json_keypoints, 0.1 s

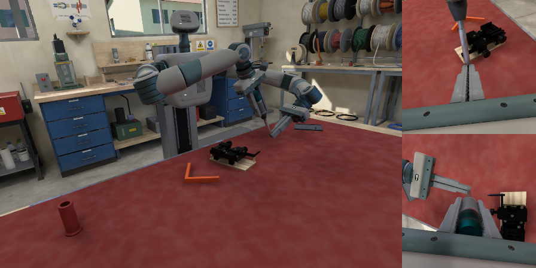R 611 12 221, 7 41 -91, 1 -91 -41, 34. L 623 77 103, -15 -82 -56, -98 17 0, 3. Base. Camera 1245 -705 481, -79 51 -35, 57 82 -7
{"right": {"points": [603.2, -37.4, 330.0, 610.7, 36.7, 232.1, 611.5, -12.1, 210.0]}, "left": {"points": [640.0, 175.2, 169.6, 611.4, 79.1, 102.8, 633.7, 75.1, 102.7]}, "base": [0.0, 0.0, 0.000]}

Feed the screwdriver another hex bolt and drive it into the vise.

{"right": {"points": [600.6, -35.5, 327.1, 608.2, 23.4, 222.3, 608.5, 5.2, 214.0]}, "left": {"points": [640.1, 175.1, 170.7, 612.9, 78.8, 103.7, 632.6, 75.3, 103.7]}}
